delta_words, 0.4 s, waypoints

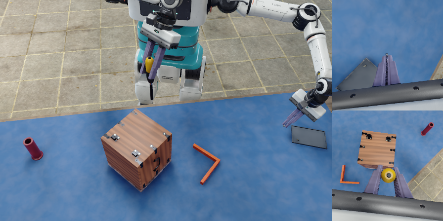R -59 701 737, -31 89 -34, -74 0 67, 30. L 528 1011 750, -23 97 8, -65 -22 73, 2. Base. Camera 1091, 0 78 63, 100 -1 0

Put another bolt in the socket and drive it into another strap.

R up 1 close 30 L left 141 up 34 near 6 cw 16 tipleft 18 close 1 B500500500
